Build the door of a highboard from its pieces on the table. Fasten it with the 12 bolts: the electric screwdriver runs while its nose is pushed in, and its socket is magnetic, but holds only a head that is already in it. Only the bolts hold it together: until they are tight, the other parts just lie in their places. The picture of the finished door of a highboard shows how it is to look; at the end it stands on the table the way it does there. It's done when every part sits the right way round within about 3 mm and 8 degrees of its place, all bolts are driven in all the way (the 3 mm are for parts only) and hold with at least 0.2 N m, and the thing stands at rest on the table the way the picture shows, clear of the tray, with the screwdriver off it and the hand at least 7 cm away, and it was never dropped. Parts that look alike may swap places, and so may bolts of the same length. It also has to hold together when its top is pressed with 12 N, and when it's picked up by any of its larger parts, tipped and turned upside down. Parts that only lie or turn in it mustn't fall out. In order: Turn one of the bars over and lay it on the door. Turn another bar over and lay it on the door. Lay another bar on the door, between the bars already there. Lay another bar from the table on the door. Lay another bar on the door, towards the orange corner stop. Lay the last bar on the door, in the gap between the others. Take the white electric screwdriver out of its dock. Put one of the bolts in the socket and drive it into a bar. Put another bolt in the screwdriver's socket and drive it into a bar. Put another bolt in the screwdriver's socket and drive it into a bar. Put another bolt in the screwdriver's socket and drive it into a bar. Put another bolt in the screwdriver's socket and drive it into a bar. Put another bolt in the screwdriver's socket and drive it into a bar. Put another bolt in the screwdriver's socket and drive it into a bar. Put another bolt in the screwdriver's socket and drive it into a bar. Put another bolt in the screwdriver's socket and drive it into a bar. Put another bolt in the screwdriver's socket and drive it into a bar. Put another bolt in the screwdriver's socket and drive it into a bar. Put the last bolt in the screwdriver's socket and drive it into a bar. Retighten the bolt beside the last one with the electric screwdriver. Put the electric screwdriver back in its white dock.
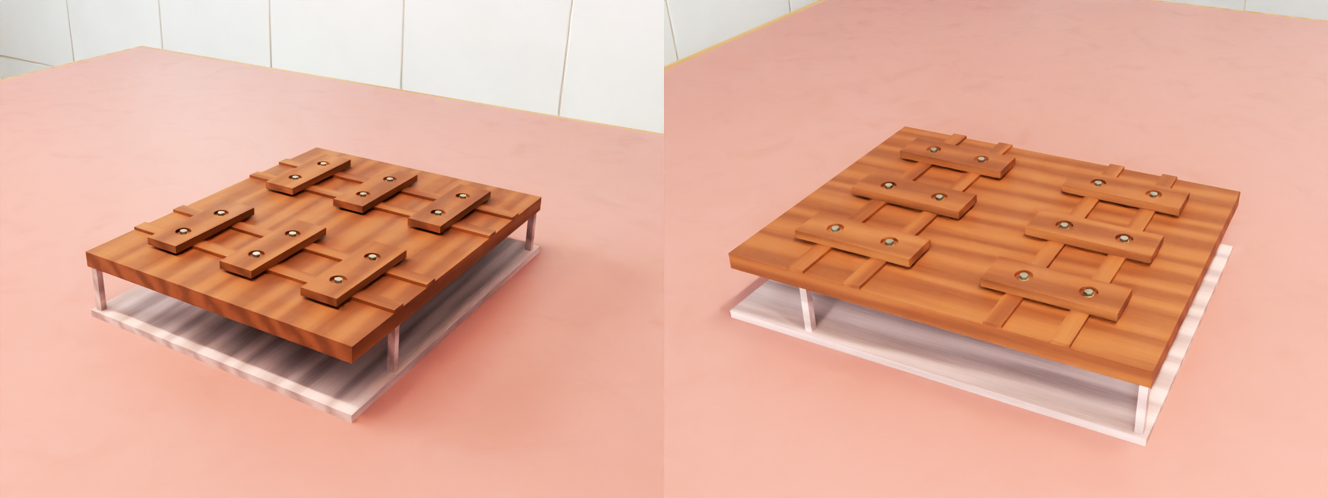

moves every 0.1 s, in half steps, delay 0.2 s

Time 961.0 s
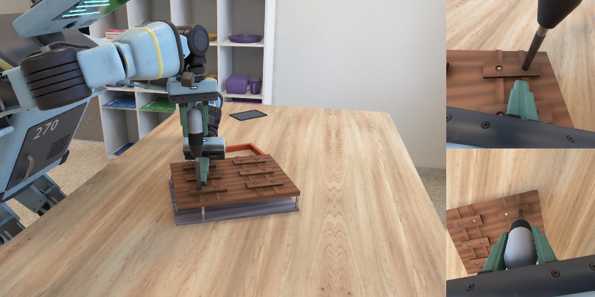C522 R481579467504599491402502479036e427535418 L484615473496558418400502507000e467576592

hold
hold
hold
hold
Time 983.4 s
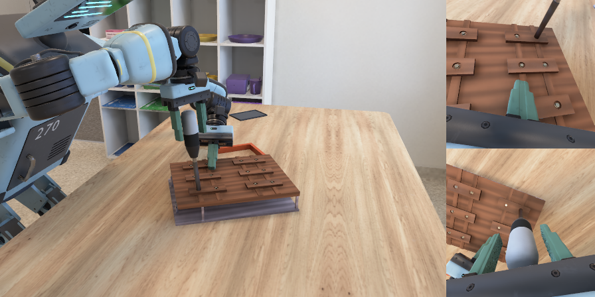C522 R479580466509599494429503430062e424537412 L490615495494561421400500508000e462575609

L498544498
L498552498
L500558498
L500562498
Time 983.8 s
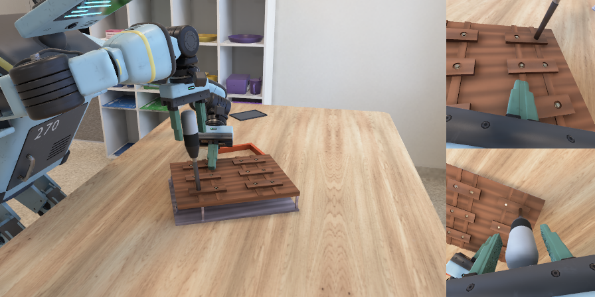C522 R479579467509599494429503430062e424537412 L490615495494559420400501508000e462576609

hold
hold
hold
hold
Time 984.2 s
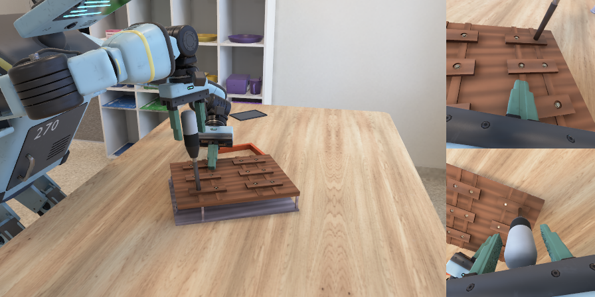C522 R478579467509599494429503430062e424537412 L490615495494558419400501508000e462577609

hold
hold
hold
hold
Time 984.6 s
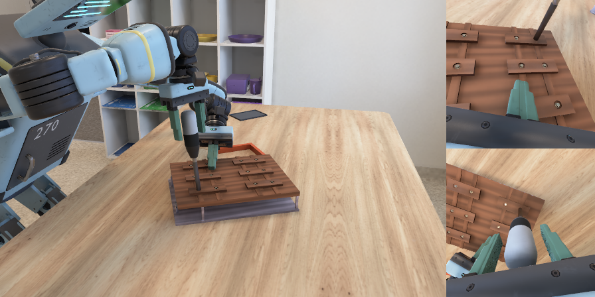C522 R478579467509599494429503430062e424537412 L490615495494558419400500508000e462577609

hold
hold
hold
hold
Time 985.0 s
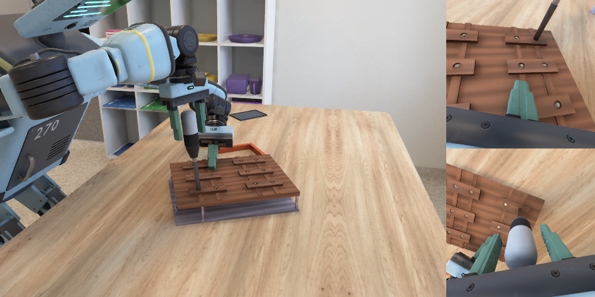C522 R478579467509599494429503430062e424537412 L490615495494558419400500508000e462577609

hold
hold
hold
hold
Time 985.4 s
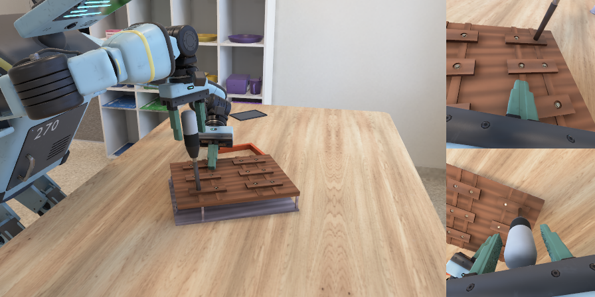C522 R478579467509599494429503430062e424537412 L490615495494558419400500508000e462577609

hold
hold
hold
hold
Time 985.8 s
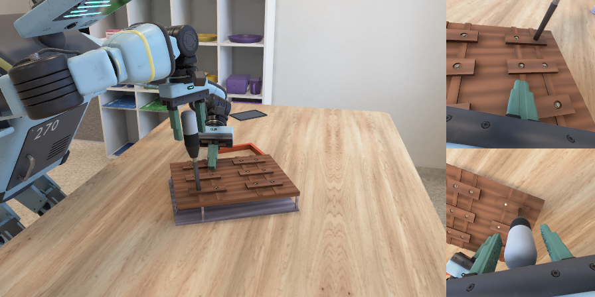C522 R478579467509599494429503430062e424537412 L490615495494558419400500508000e462577609

hold
R508504497500500500494
R508504497500494500500
R506504495500484502500
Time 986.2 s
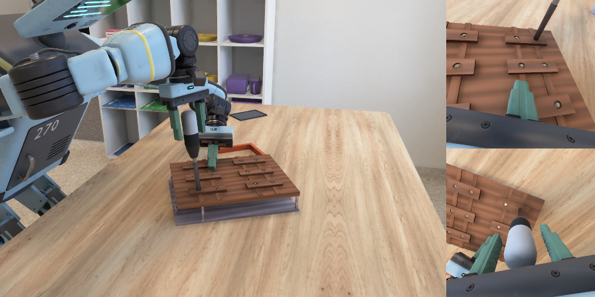C522 R478579467510599494429503430061e424537412 L490615495494558419400500508000e462577609

R506504495498470502500
R506504495496458502500e498496496
R506506495496454502500
R508506495496454502500
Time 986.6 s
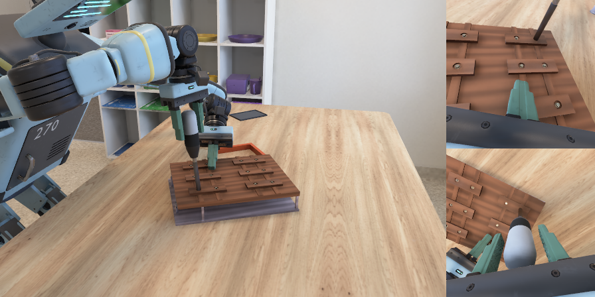C522 R478579466510599495442502419056e424537411 L490615495494558419400500508000e461577609

R508506495498464502500
R508502495498478500460
R506504495498490500460
R506506497500496502460
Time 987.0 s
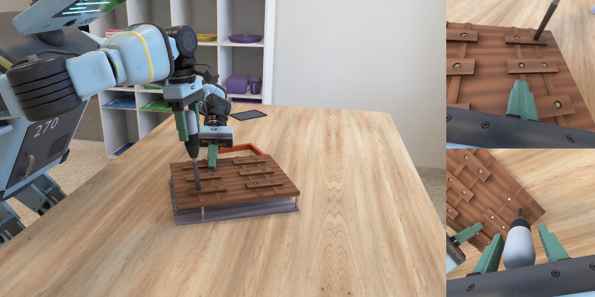C522 R479579466511599495468499405056e424537410 L490615495494558419400500508000e461576609

R508506497500500502460
hold
hold
R506506495502500502500
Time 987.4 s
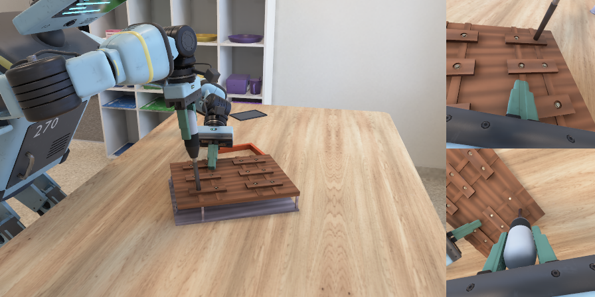C522 R478579466511599495471498404036e424537411 L490615495494558419400500508000e461576609

hold
hold
R508506497
hold
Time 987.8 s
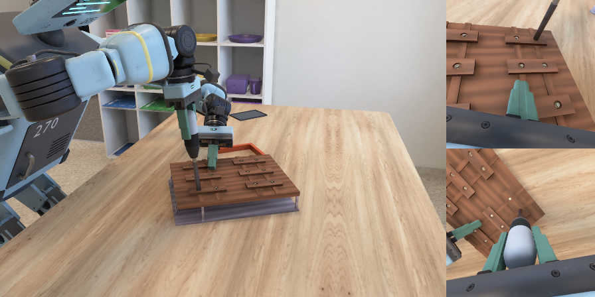C522 R478579466511599495472498404036e424537410 L490615495494558419400500508000e461576609

hold
R505506493
R505506489504500502500
R505506485506500501500
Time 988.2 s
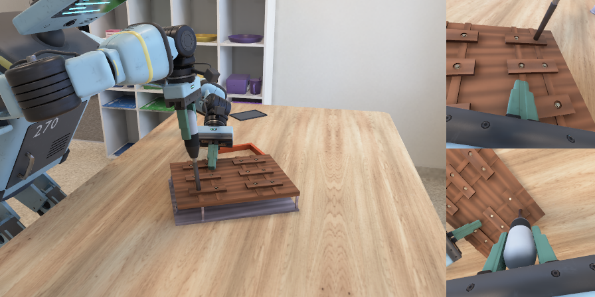C522 R478579466512599495472498404036e424537410 L490615495494558419400500508000e461576609

R502504482508500501500
R502504480510500501500
R502504478510500501500
R502504478
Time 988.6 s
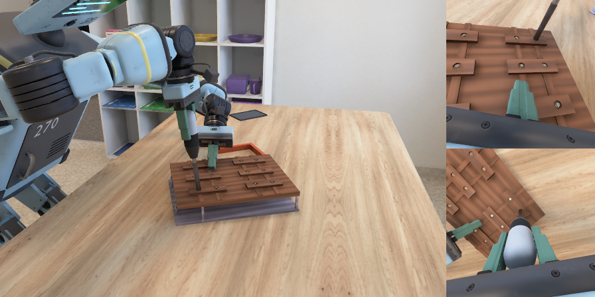C522 R478579465513599497472500404036e422538408 L490615495494558418400500508000e461577609

R502504480508502501500
hold
hold
hold
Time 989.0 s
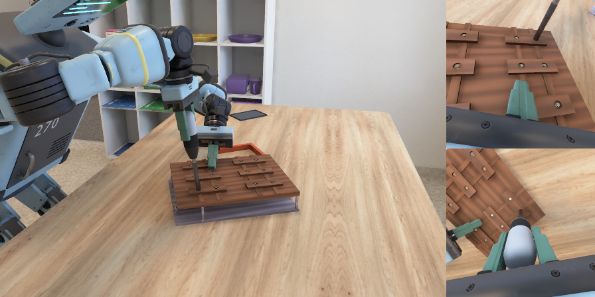C522 R478579464513599499473502404036e422538407 L490615495494557418400500508000e461577609

hold
hold
hold
hold
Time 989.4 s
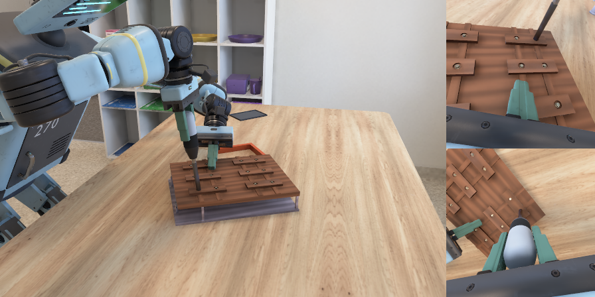C522 R478579464513599499473503404036e421539406 L490615495494557418400500508000e461577609

hold
R502504478508500503500
R501504472510500501500
R499504470512502501500
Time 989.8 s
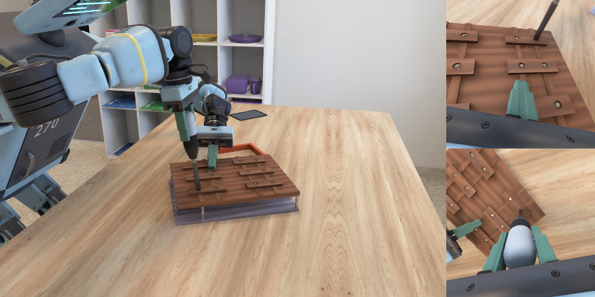C522 R478579464513599499473503404036e421539406 L490615495494557418400500508000e461577609

R499504466512502501500
R498504464514500501500
R496504464514502501500
hold
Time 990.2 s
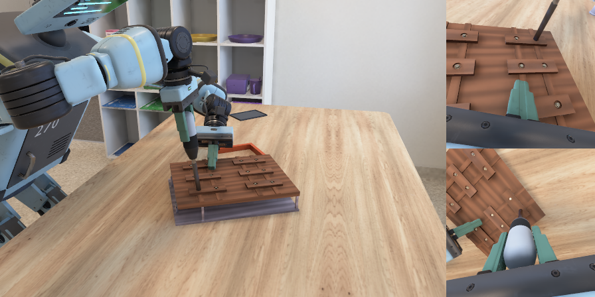C522 R478579463514599502474505404036e420540404 L490615495494557418400500508000e461577609

hold
hold
R499504468510502501500
hold
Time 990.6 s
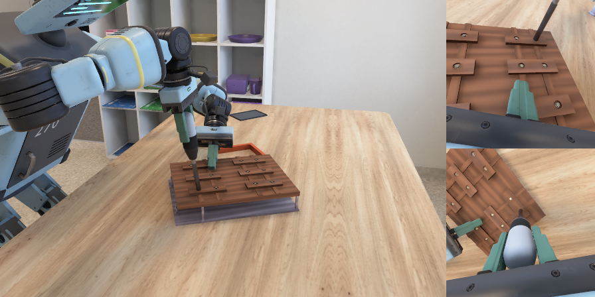C522 R478579463514599503474507404036e419540404 L490615495494557418400500508000e461577609

hold
hold
hold
R497504468
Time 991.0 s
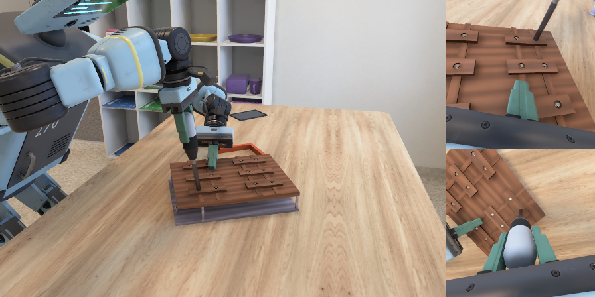C522 R478579463514599503474507404036e419540403 L490615495494557418400500508000e461577609

R497504466510502501500
R496502462512502501500
R496502460
R494502460514502501500
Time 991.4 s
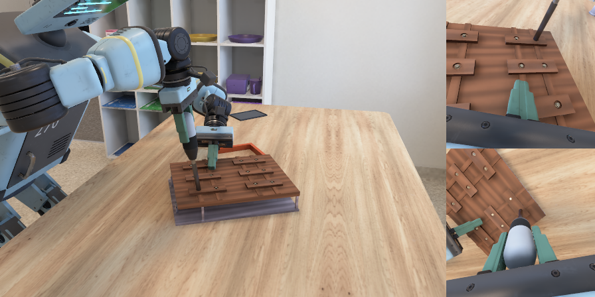C522 R478579463514599504474507404036e419540403 L490615495493557418400500508000e461577609

R494502458
R492502459514502499500
hold
hold
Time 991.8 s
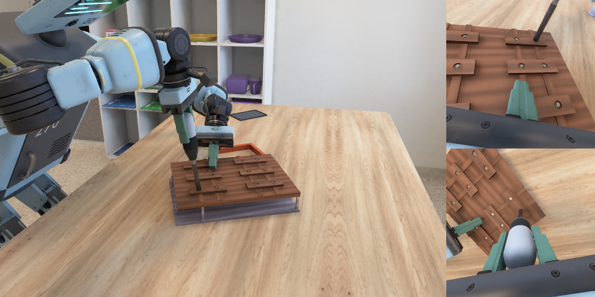C522 R478579462514599506475509404037e418541401 L490614495493556418400501508000e461577609

hold
hold
hold
hold
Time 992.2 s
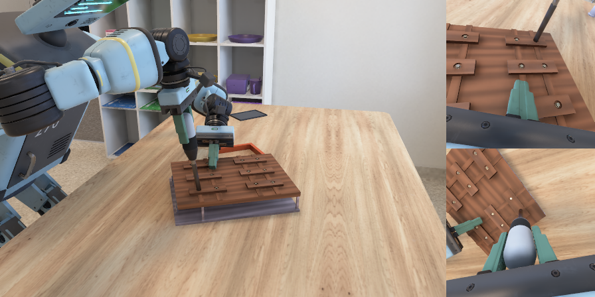C522 R477579461515599506475510404037e418541401 L490614494493556417400501508000e461577609

hold
hold
hold
hold
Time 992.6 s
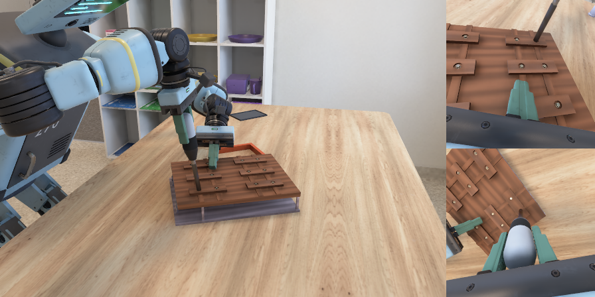C522 R477579461515599506475510404037e418541401 L490614494494556417400501508000e461577609

hold
hold
hold
hold
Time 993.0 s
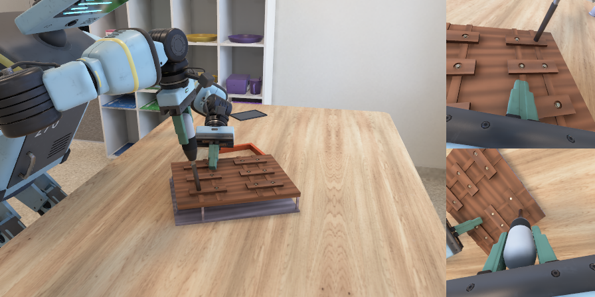C522 R477579461516598507475511404036e417541400 L490614495494556418400501508000e461577609

hold
hold
hold
hold
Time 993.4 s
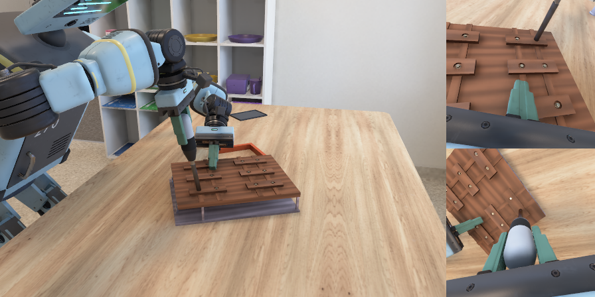C522 R477580461517598508475512404036e416542399 L490615495494557418400501508000e461577609

hold
hold
hold
hold
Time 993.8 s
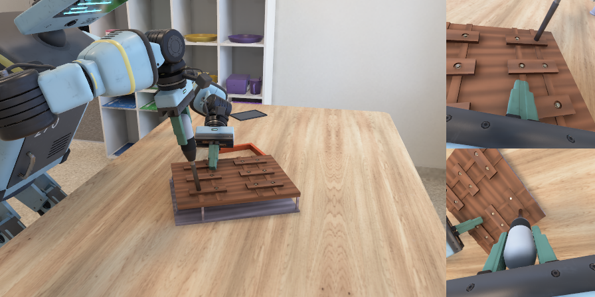C522 R476579460517598509475513404036e416542399 L490615495494557418400501508000e461577609

hold
hold
hold
R501500470
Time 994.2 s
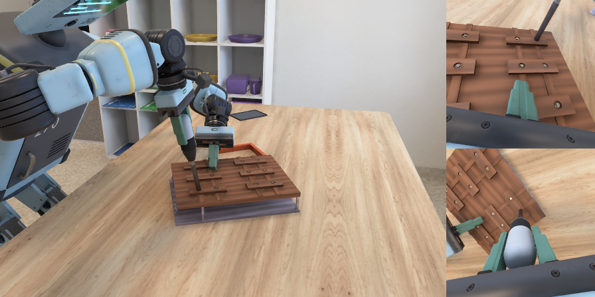C522 R476579460517598509475513404036e416542399 L490615495494557418400501508000e461577609

hold
R499502474
R498500476
hold
